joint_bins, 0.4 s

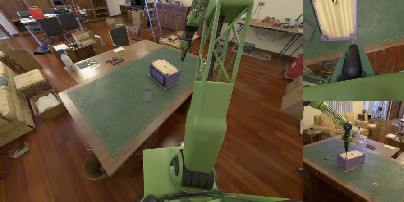R joints 12 32 91 1 56 126, 862 -169 299, 1 1 -100, 67 -74 0, 30. Torso joints 580. Base. Head -5 50. Camera 16 188 737, 64 -6 -77, -9 -100 0

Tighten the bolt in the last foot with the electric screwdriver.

128 128 127 128 129 128 49 128 128 128 128 128 128
